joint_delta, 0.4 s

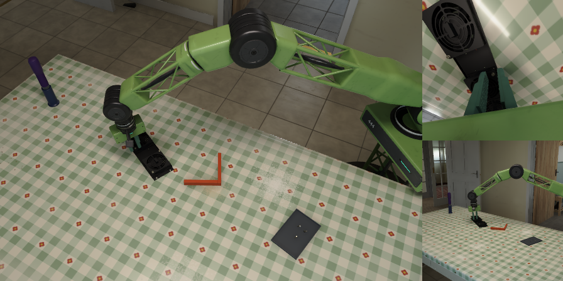R joints 14 63 62 -1 59 64, 1054 -252 37, -7 0 -100, 97 21 -6, 20. Torso joints 605. Base. Camera 1029 597 1084, -19 -60 -78, -95 30 0

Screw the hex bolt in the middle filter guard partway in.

R501501498498506118500 B500500500
